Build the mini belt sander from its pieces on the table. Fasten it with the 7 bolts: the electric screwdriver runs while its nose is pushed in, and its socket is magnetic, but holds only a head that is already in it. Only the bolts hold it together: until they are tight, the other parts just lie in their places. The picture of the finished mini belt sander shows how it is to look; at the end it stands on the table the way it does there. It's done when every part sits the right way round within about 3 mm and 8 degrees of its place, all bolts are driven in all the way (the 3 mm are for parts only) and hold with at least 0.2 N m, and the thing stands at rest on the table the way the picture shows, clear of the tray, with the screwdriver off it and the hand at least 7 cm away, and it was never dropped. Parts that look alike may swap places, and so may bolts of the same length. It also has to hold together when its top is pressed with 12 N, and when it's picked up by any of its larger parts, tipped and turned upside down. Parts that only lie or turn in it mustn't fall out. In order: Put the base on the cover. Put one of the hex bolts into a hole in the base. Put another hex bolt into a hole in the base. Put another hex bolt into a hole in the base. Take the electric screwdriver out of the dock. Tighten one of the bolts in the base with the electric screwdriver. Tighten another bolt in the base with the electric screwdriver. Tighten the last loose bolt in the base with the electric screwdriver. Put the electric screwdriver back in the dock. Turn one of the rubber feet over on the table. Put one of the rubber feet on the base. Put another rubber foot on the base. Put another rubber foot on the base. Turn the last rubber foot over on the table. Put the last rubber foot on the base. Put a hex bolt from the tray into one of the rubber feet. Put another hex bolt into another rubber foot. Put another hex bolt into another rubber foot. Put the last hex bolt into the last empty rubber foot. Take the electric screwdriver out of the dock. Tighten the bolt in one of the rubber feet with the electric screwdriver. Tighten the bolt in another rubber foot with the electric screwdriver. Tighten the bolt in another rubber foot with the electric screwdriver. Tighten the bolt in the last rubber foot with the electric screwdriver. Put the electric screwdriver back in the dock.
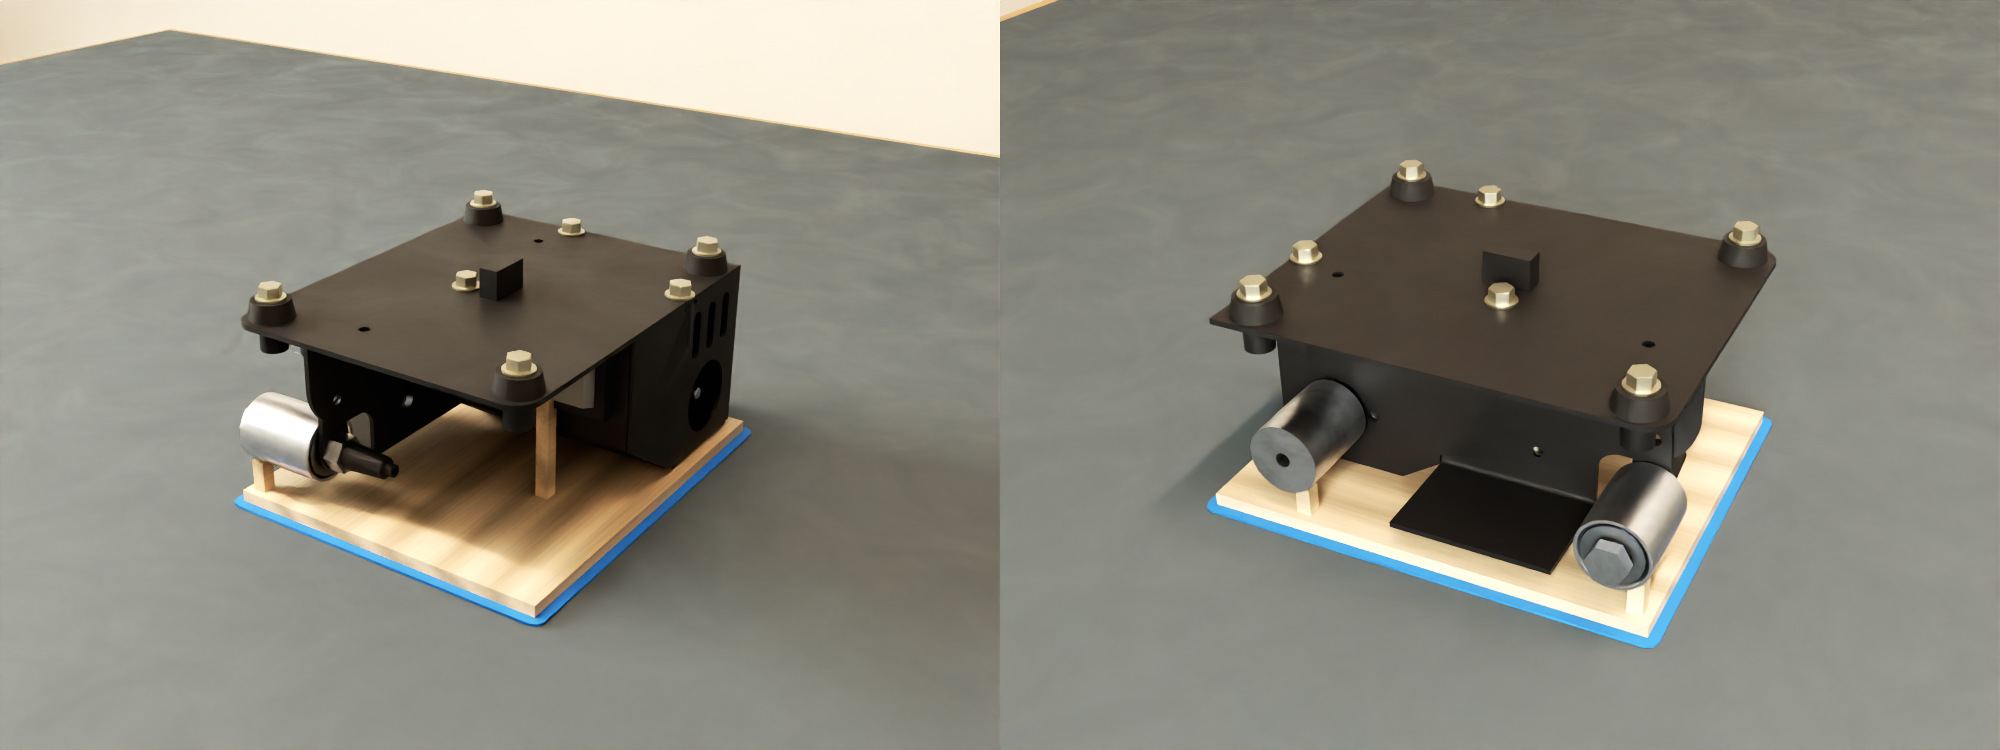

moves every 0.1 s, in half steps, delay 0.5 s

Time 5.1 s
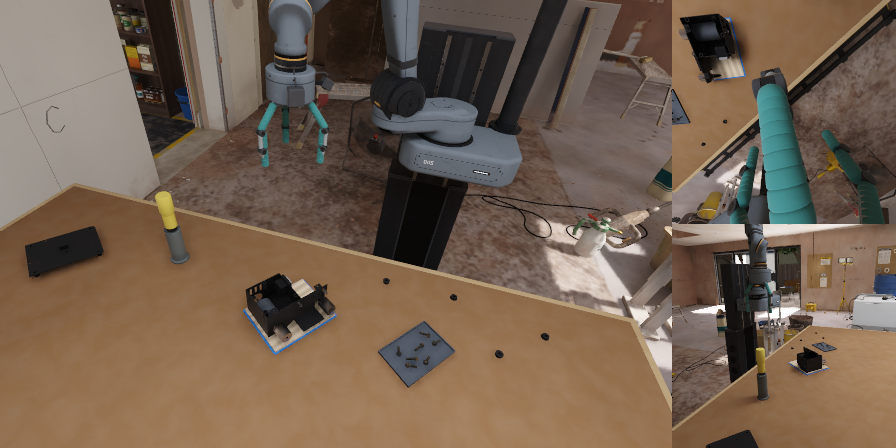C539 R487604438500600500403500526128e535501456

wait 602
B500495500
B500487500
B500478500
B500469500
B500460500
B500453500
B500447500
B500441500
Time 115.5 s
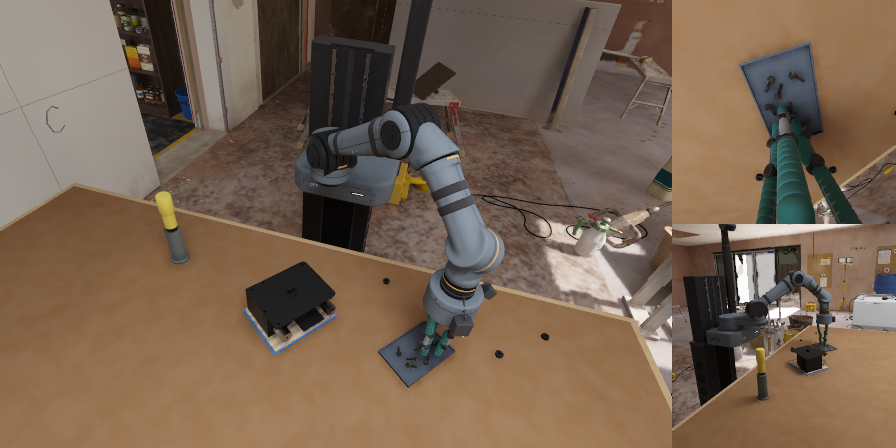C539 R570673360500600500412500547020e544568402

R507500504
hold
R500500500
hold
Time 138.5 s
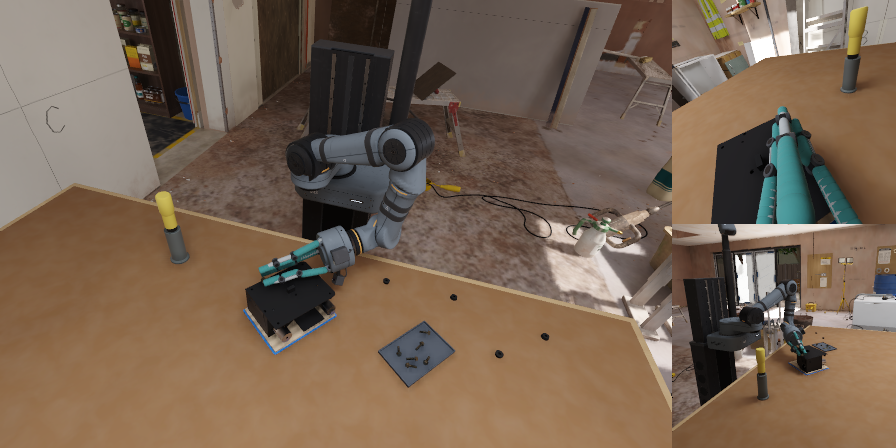C539 R478652389409518463459454579020e547580414

hold
hold
hold
hold
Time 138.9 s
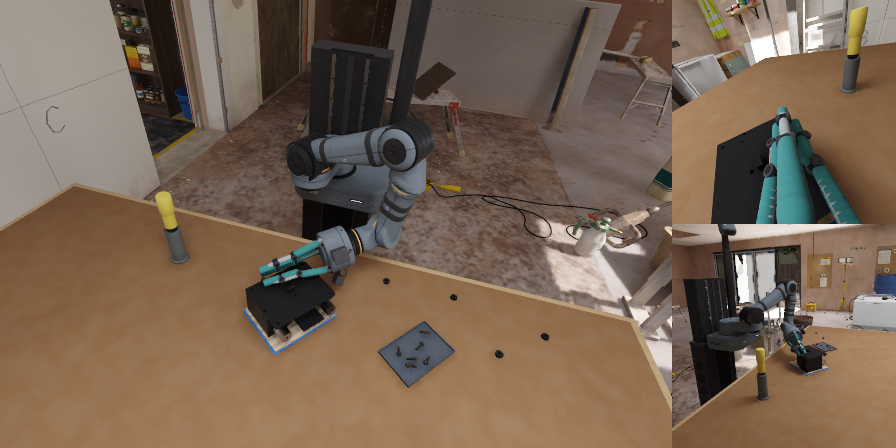C539 R478652389409518463459454579020e547580414

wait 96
R500496500
R499486502
R502474501503500499500
R513462498512498500500
R524458495519496499500e478440526
R536468493527496497500
R541482494534494497500e485452526
R545492491537490496500
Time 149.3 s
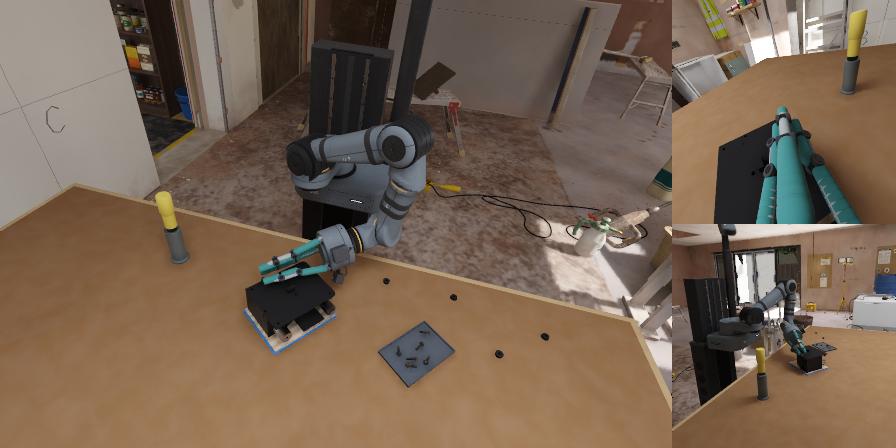C539 R478649389409519463459453578020e546577415

R546492492537488496500
R543494493534488497500
R543500493534488497500
R547500491534488497500
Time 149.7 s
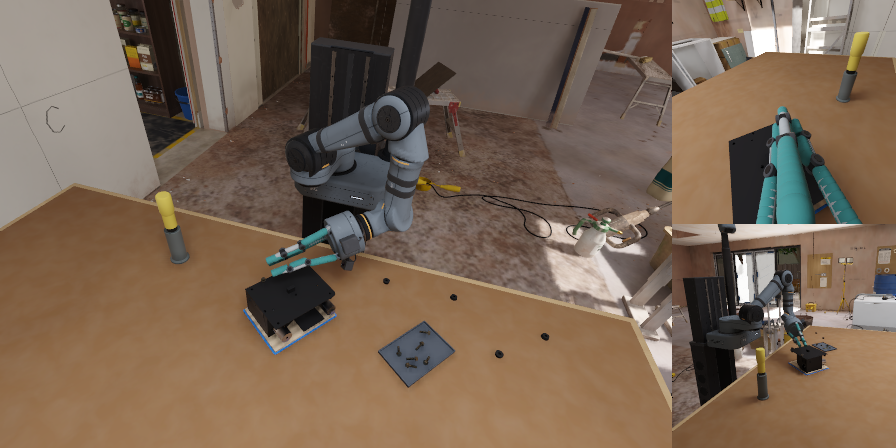C539 R483643388410527464456443569020e542566419

R546498492534486494500
R543498493534484494500
R543500490534482494500
R544500489534482494500
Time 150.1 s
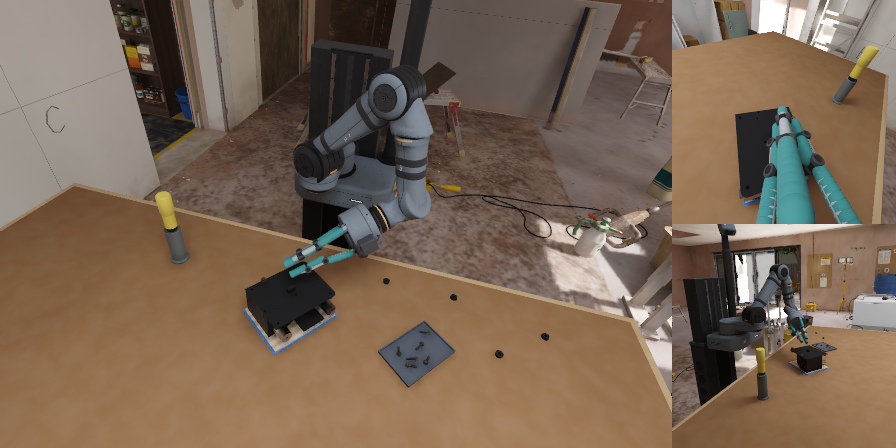C539 R493642386415539465448428547020e540558424

R545500491532482493500
R543502493531480495500
R543502493531478495500
R545502491530478492500
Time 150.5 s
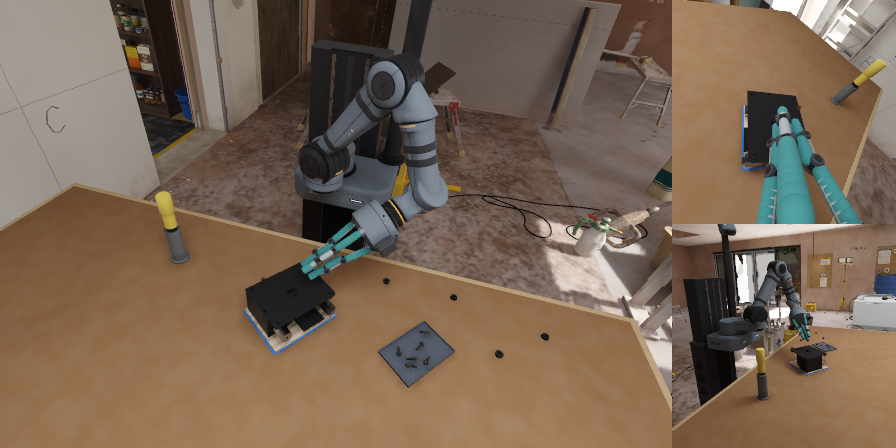C539 R503641384420551468441422521020e538554427

R545502491528478491500
R545502491527478493500
R545502491529476494500
R545502491528476491500
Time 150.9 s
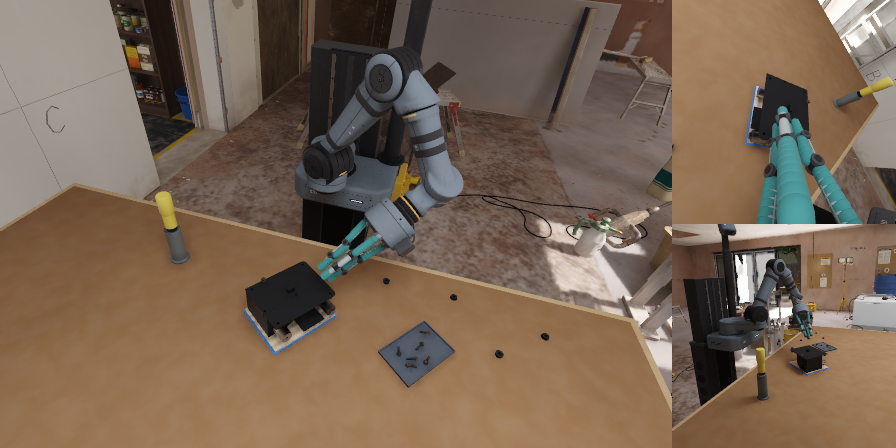C539 R514642382428563471437423490020e537551429

R542502492527474490500
R542504492527474490500
R542506492524474491500
R543508493524472491500
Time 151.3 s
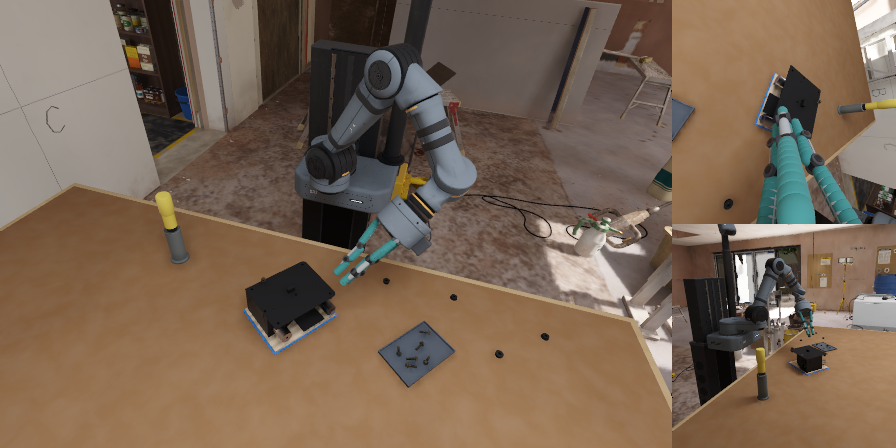C539 R522642380436572474436431467020e537550429

R543506493522472490500
R543506490522472490500
R543508490522470490500
R545510491521470487500
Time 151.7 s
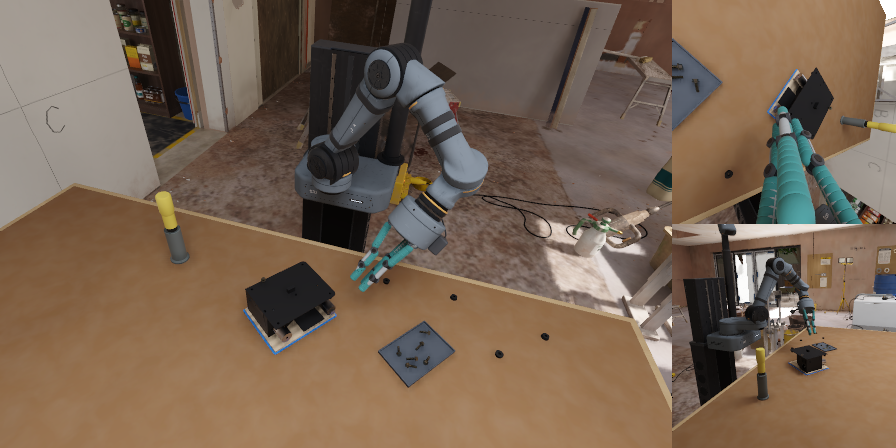C539 R531642378446581478440444442020e537550429

R545510494520470486500
R543510493519470488500
R545512491517468487500
R545512491515468486500
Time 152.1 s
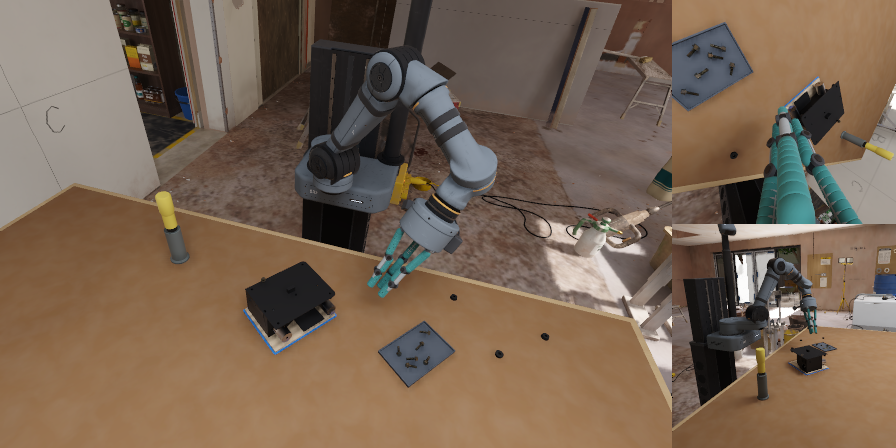C539 R541644376456588482451460423020e538550427

R545510491515468486500
R543512490515468486500
R543516490514468485500
R543518490512466484500
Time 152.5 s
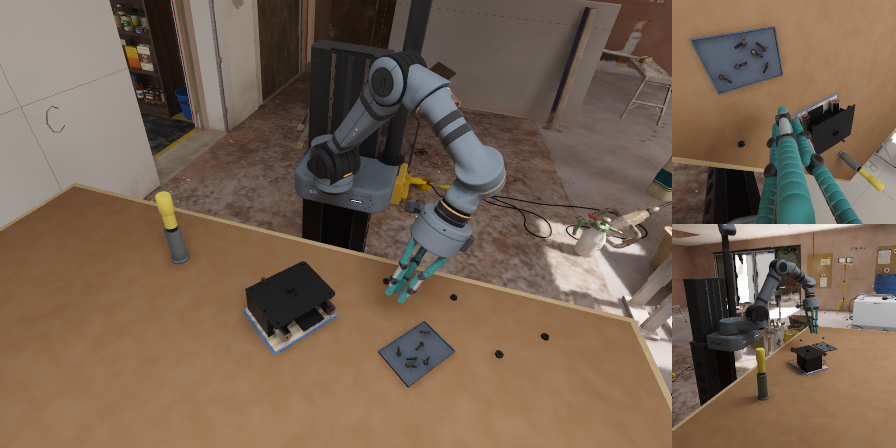C539 R552646375469594487470478407020e539552424

R543520490512466484500
R546528490511468485500
R543538490509470484500
R539550493507472483500
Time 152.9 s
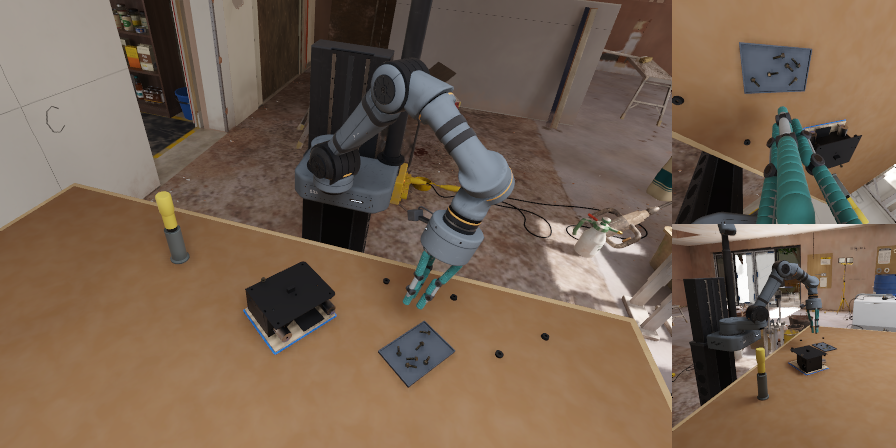C539 R561649372481598492492491401020e540555420

R528556496505476487500
R517556498502486492500
R509550501500494496500
R502534501
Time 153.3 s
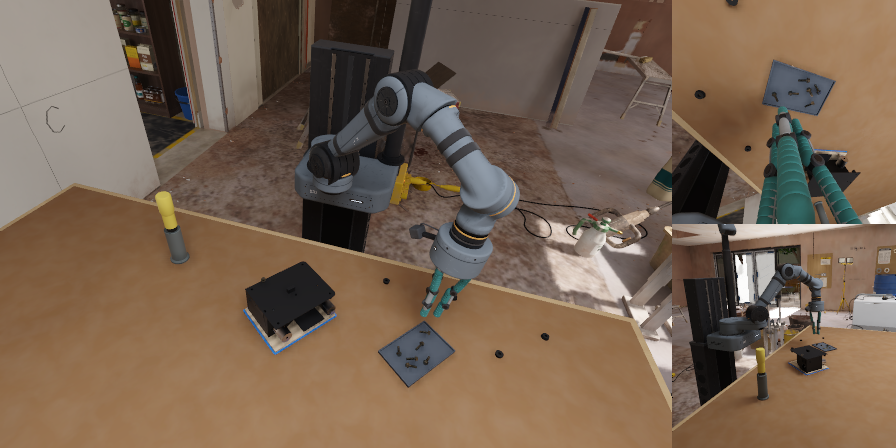C539 R570654371492600497513498401020e541558416

R500520500
hold
hold
R500500500
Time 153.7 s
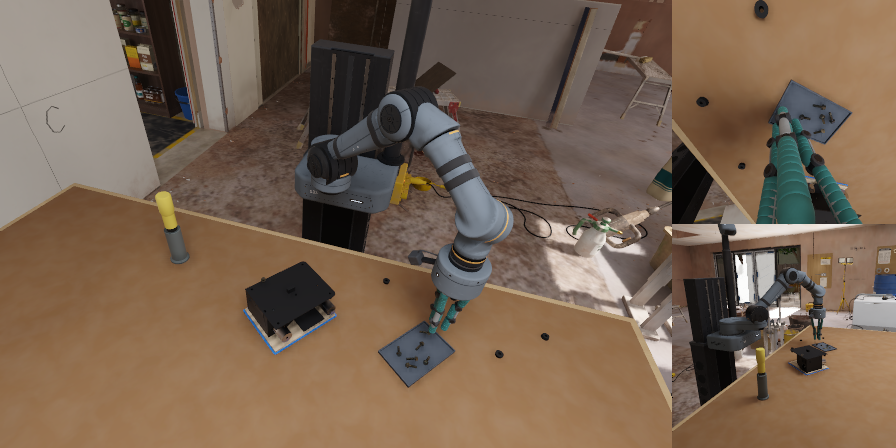C539 R575667370499600500527500404020e544564410

hold
hold
hold
hold
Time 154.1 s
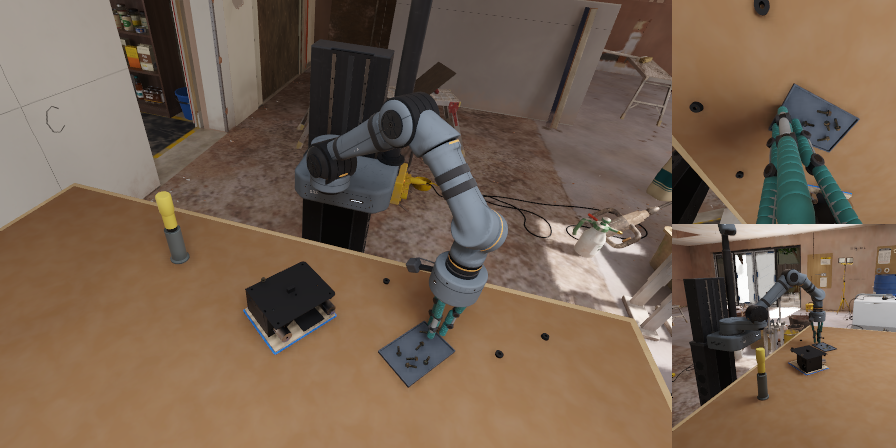C539 R575670370500600500527500404020e544565410

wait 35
R497506501
R497512501
R497514501
R499512502
R499508502
R500504500
hold
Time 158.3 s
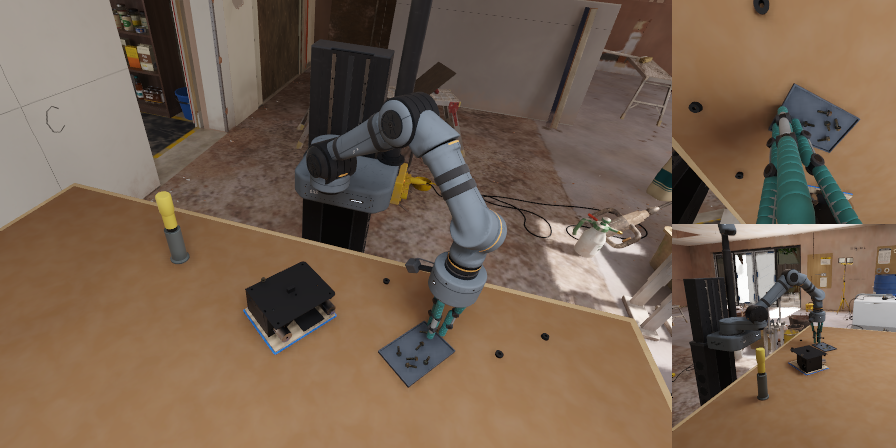C539 R575671370500600500527500404020e544566410

R499502497500500500490
hold
hold
hold
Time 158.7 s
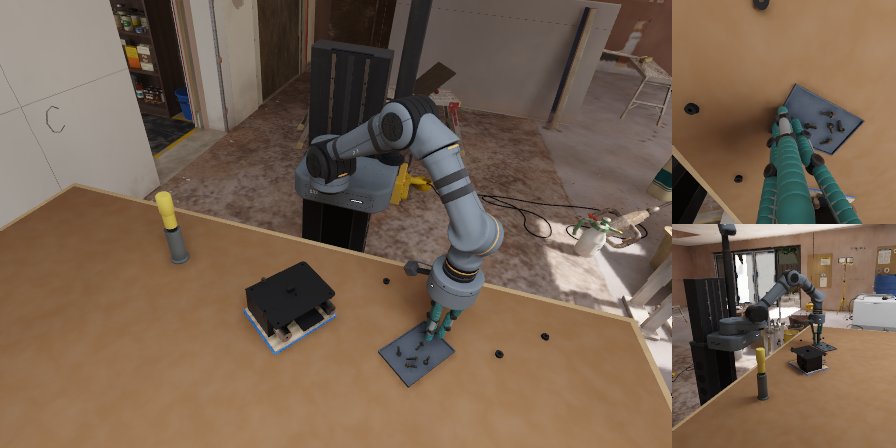C539 R575673370500600500527500404020e544566409

hold
hold
hold
hold
hold
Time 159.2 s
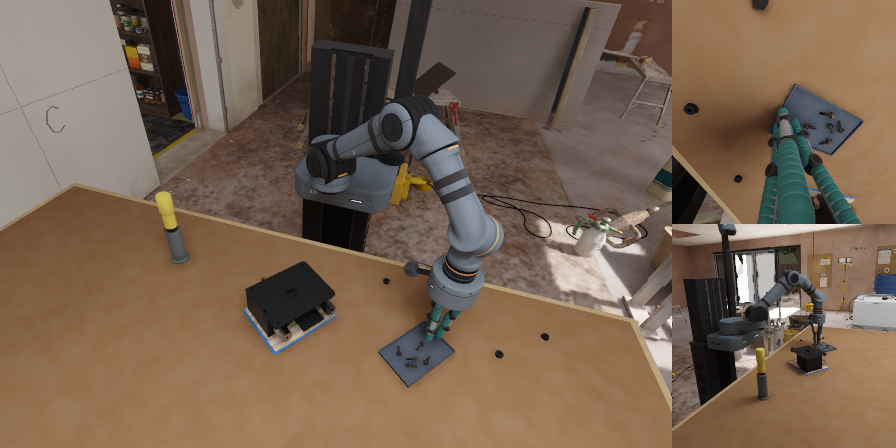C539 R574673370500600500527500404015e544567409

hold
hold
hold
hold
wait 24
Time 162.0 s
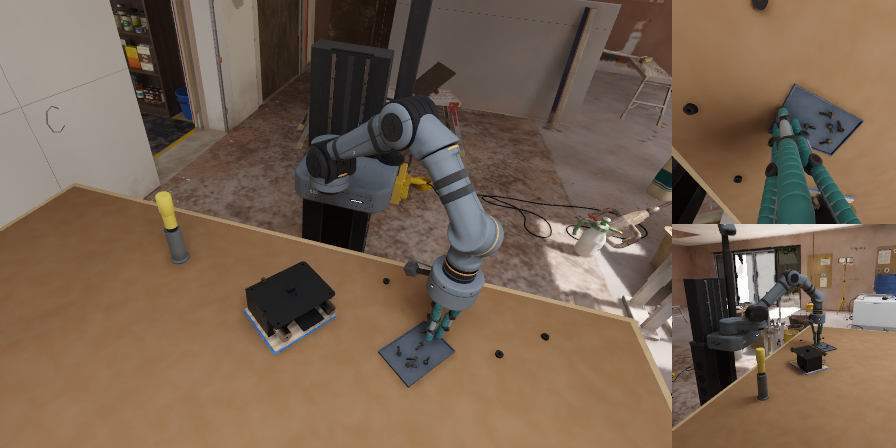C539 R574673370500600500527500404015e544567409

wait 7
R500496500
R500486500
R498466499500502500500
R493444496501506503500
R487438490501514505500
R479448481503524511500
R474464473503532515500
R471476471502534517500
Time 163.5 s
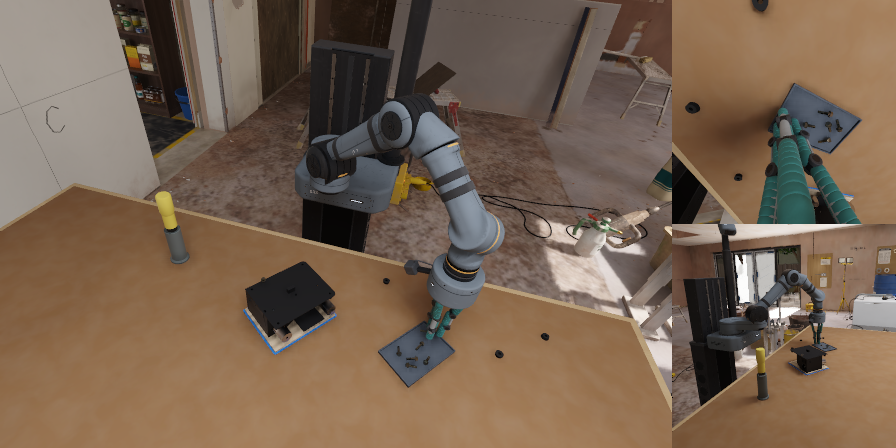C539 R574671370500600500527500404015e544566409

R469484475502534517500
R467486478499534518500
R465490480497534517500
R465490480497534517500
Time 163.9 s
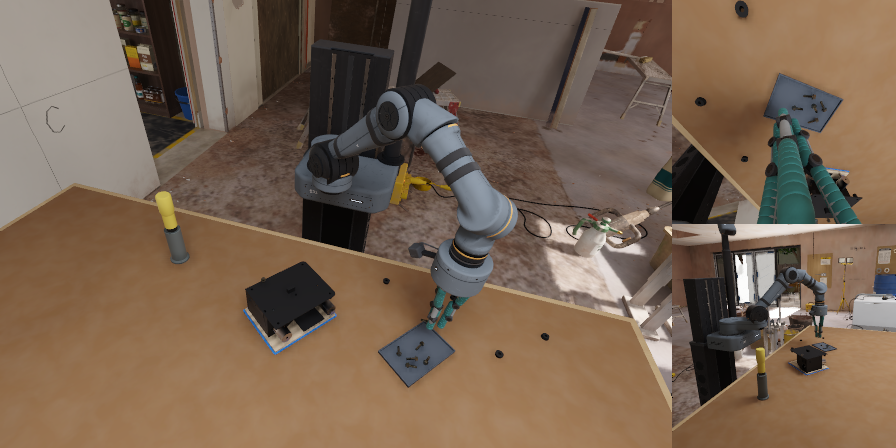C539 R570658366494600501511502401015e543563410

R465492480497534517500
R467492481494532518500
R466492483493532519500
R467492485493532519500
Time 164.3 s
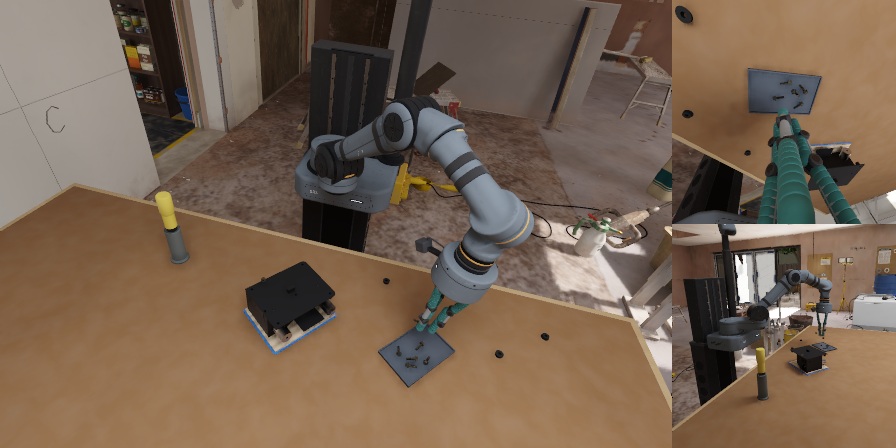C539 R564655362484599504489502401015e545566407

R464492486492532518500
R464492486492532518500
R465492489492532518500
R467494490489532519500
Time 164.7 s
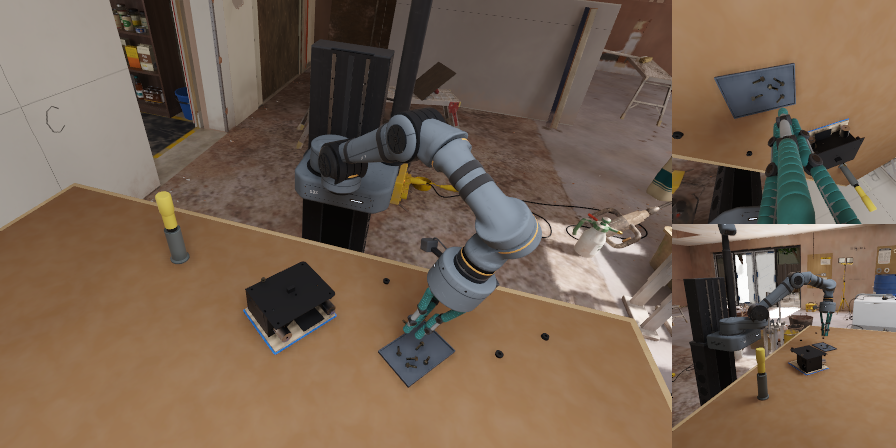C539 R557653358473596507464497407015e547570403

R466496491489530519500
R465494493489530519500
R464494495489530519500
R465494496486530520500
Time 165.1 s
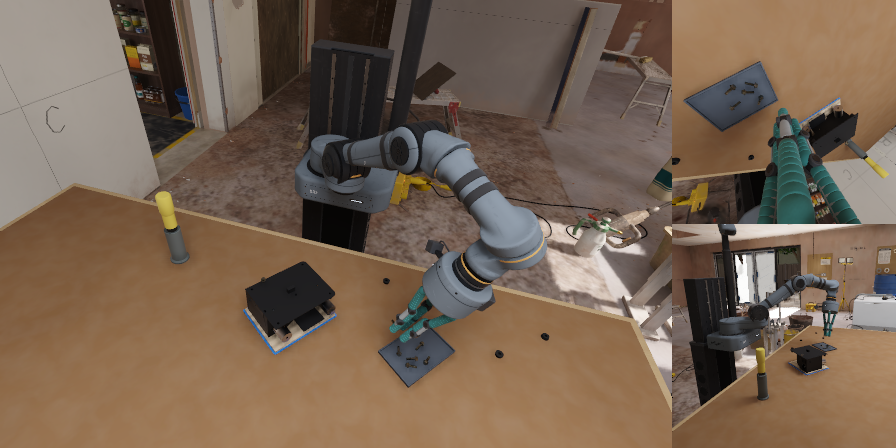C539 R548651354462592510442484420015e550575399

R466492499486528520500
R465492500486528520500
R467492501485528521500
R467492501483526520500
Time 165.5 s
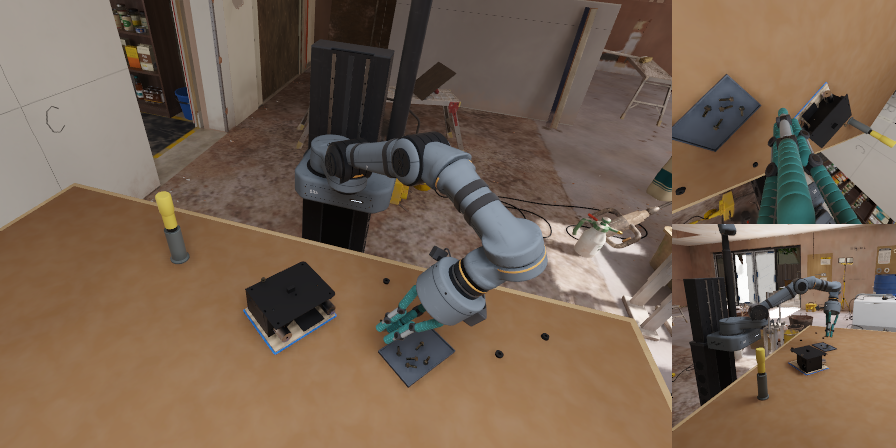C539 R541650353453587512430471435015e551578397

R468492502483526520500
R466492506483526520500
R468494507481526521500
R470492508481524521500
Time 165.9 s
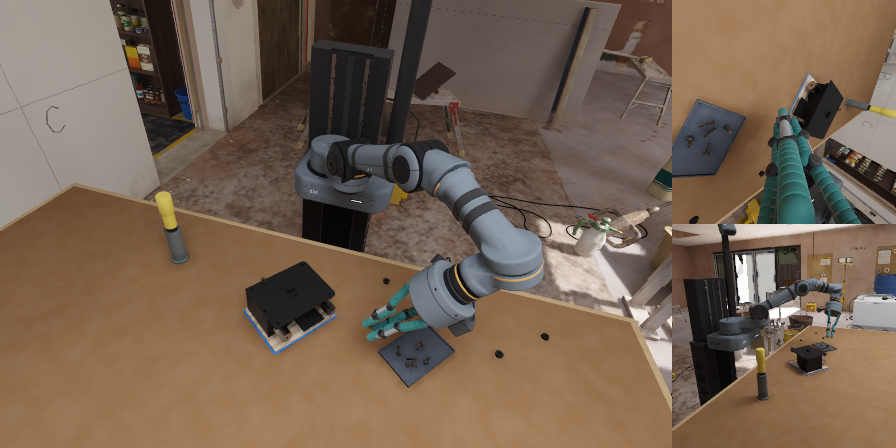C539 R534648353444581514423455455015e551581395

R470492508481524521500
R471492511479524520500
R470492512479522520500
R472492512479522520500
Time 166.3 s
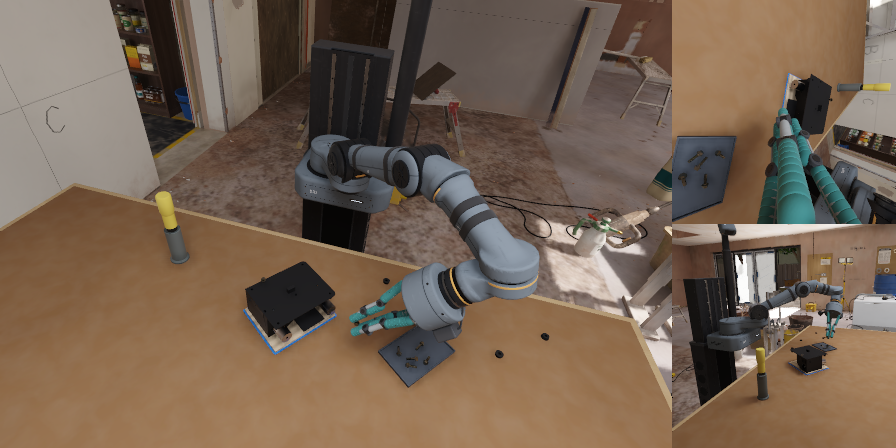C539 R527646354435574516424439478015e551583395

R471492513478522522500
R473492514478520522500
R474492517478520522500
R474492517476520521500
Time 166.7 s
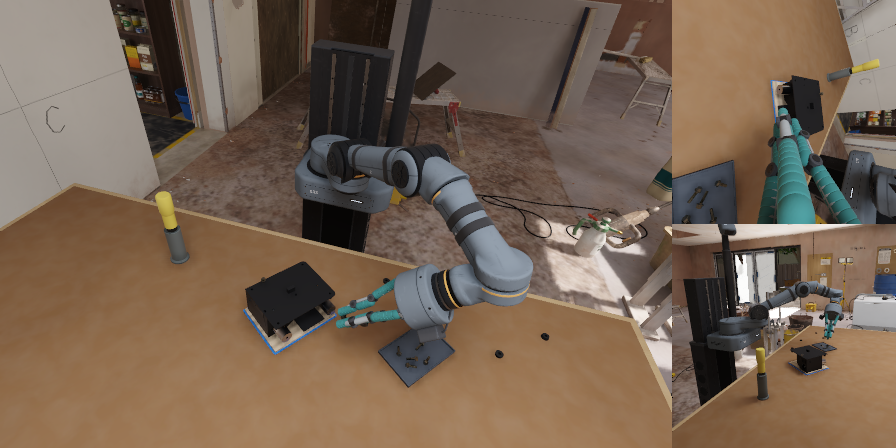C539 R520645356427566518433426501015e551583394

R474494520476518521500
R476494521475516523500
R478494522475516523500
R477496524473516522500
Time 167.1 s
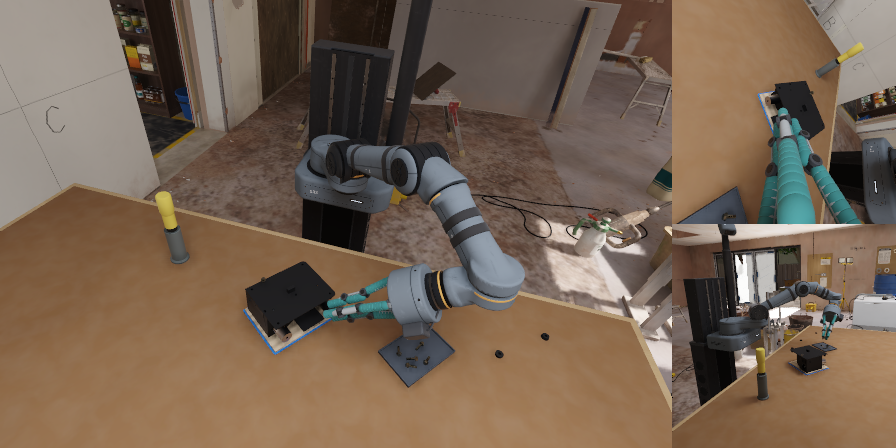C539 R514643359419556520450418527015e550582395

R477496524473516522500
R478498526473516522500
R478498526473514522500
R480500526473512522500
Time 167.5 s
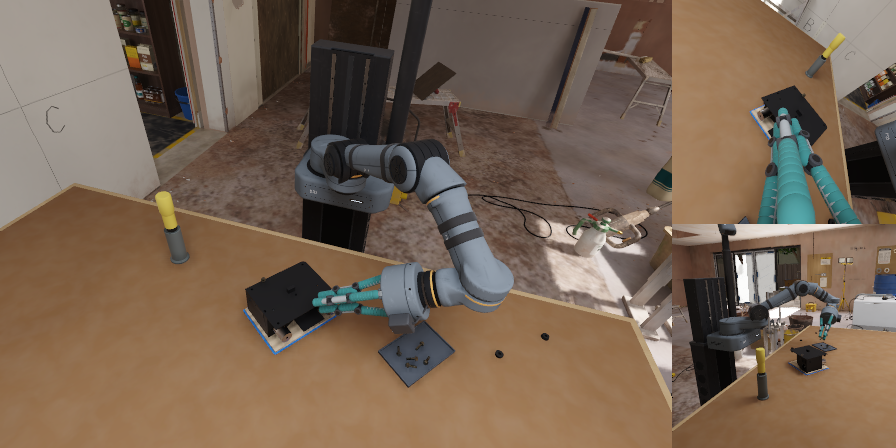C539 R509641363414547521465418545015e550581395

R479500527473512522500
R480502530472512523500e491510499
R480506530472510521500
R479510527474508520500
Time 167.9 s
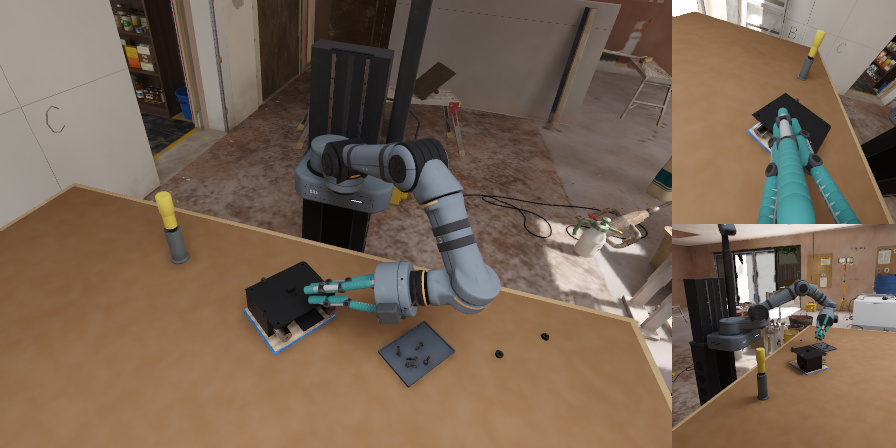C539 R504641368410537523485424564015e549581395

R484514523478508517500
R493522517483504513500
R494526510489502507500
R497524505
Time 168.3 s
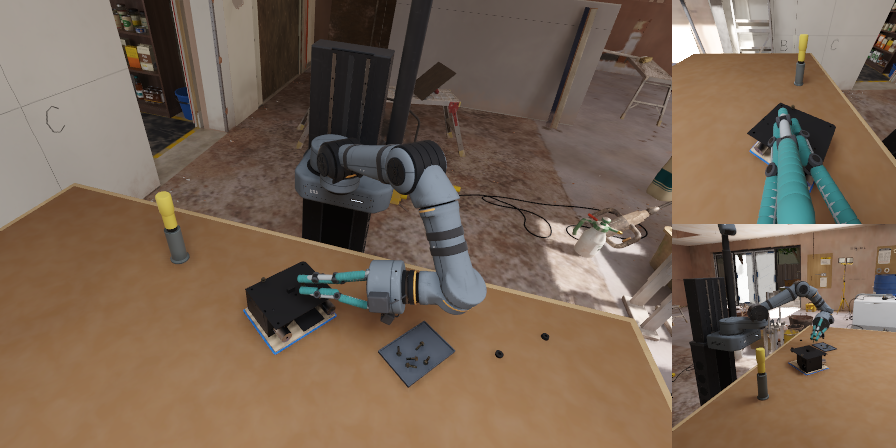C539 R500641374406526523502438579015e548582395

R499516502
hold
hold
R500500500
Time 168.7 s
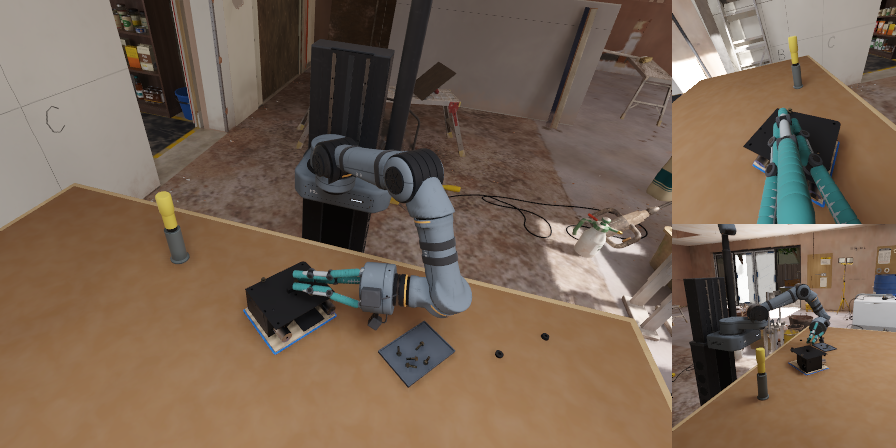C539 R497645379405518524512451587015e548586395

hold
hold
hold
hold
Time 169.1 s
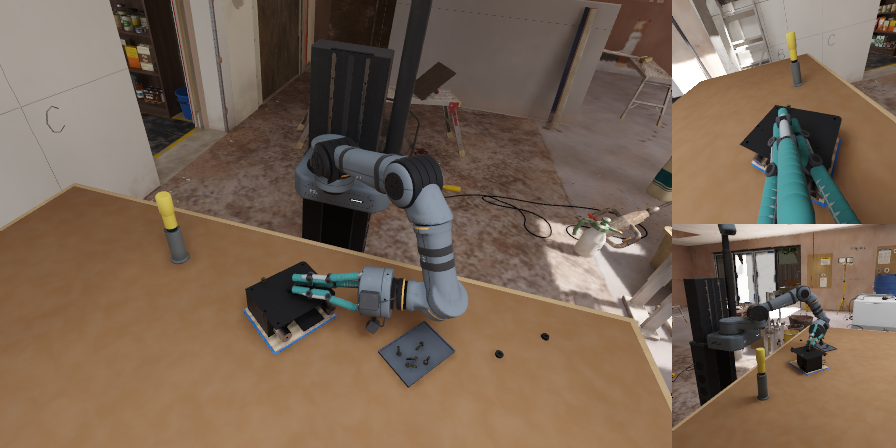C539 R497648379405519524512452587015e548589394

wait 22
R500504500
R500506500
R500506500
R500506500
R500506500
R500506500
hold
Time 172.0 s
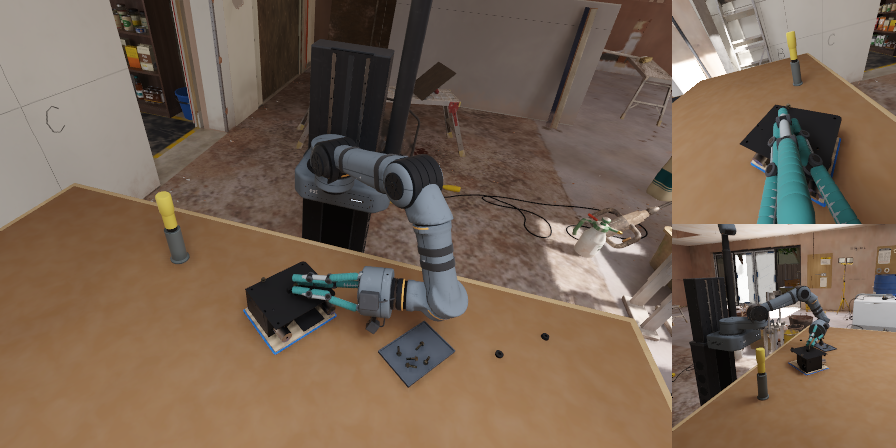C539 R497648379405519524512452587015e548589394

R499502502
R499504502
R500504500
hold
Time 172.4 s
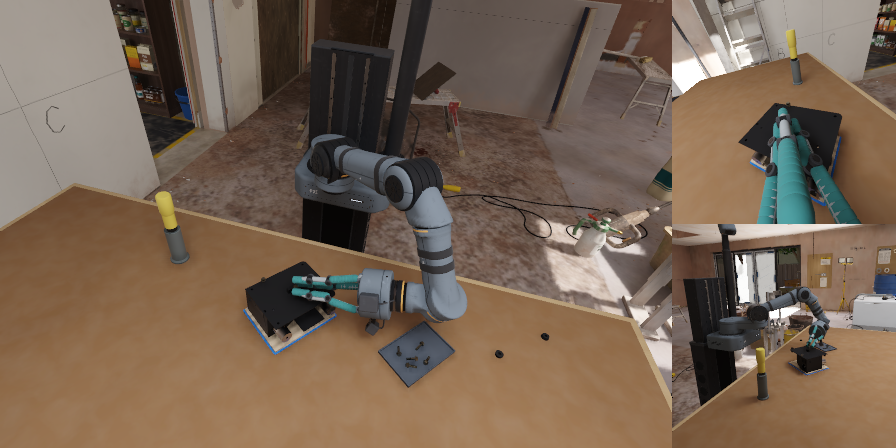C539 R497649379405519524512452587015e549590394

R500502500
R500504500
R500504500
R500504500
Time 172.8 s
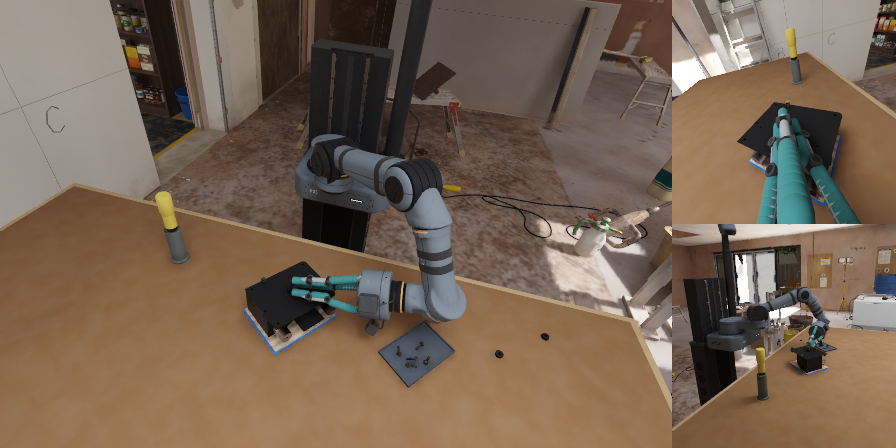C539 R497650379405519524512452587015e548590393

R500504500
R500500500
hold
hold
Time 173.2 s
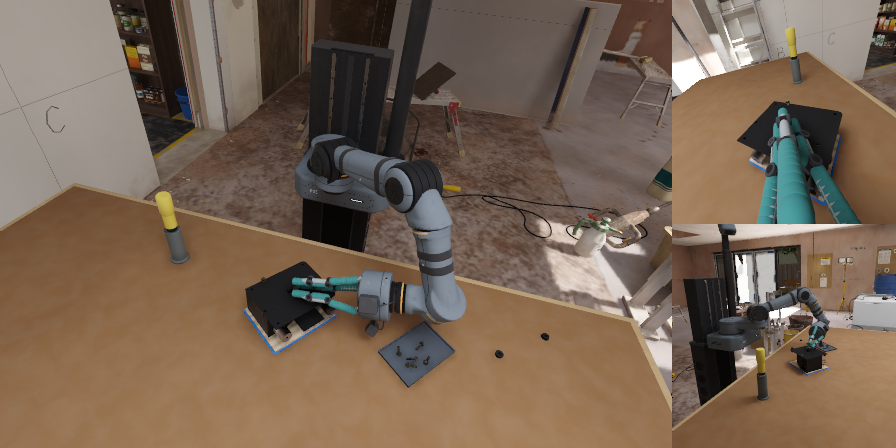C539 R497651379405519524512452587015e549591393

hold
hold
hold
hold
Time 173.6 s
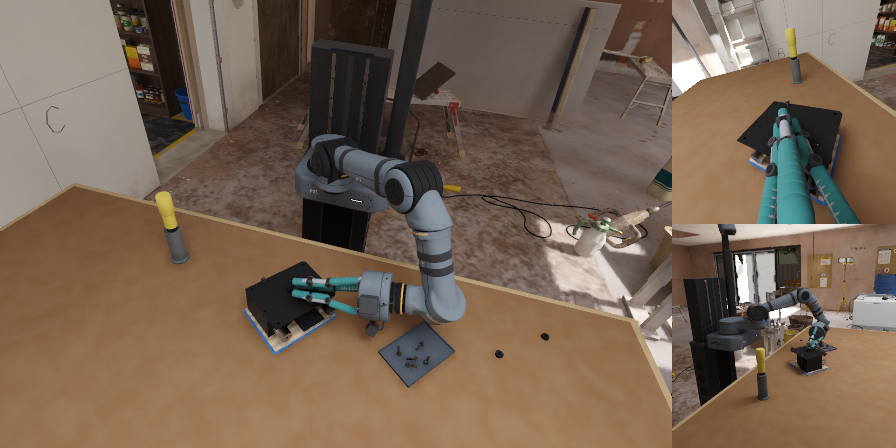C539 R497651379405519524512452587015e549591393

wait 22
R501498498
hold
R502500501
R502502501
R500504500
R500504500
R500504500
R500504500
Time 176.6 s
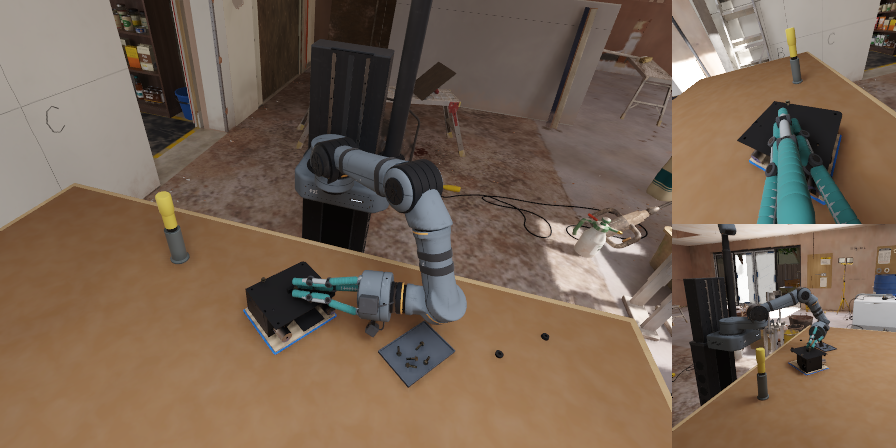C539 R497651379405519524512452587015e549591393

R500504500
R500504500
hold
hold
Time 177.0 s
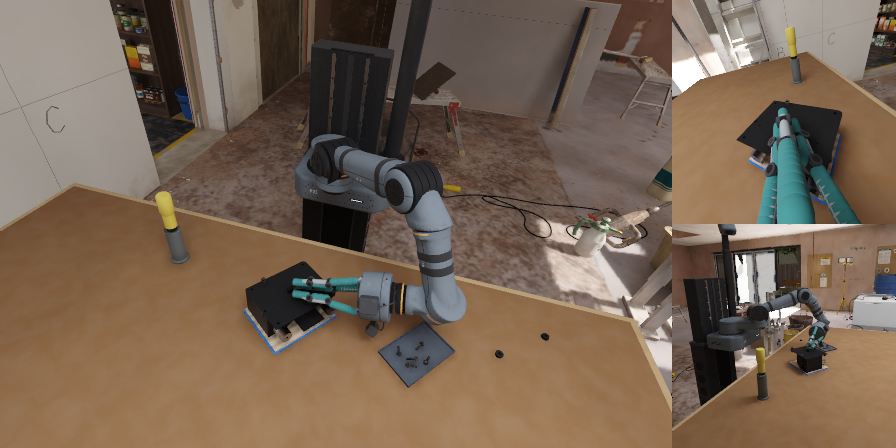C539 R497651379405519524512452587015e549592393

hold
hold
hold
hold
